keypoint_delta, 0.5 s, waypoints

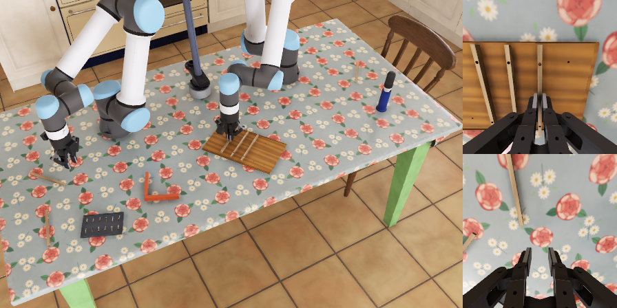R -629 1283 1160, 1 100 0, 46 0 89, 28. L -24 1347 1354, 0 100 0, -89 0 45, 5. Camera 2151, -1 73 68, 100 1 0

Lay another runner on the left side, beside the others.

R415534490503499496492500501 L500500500504500498496500502
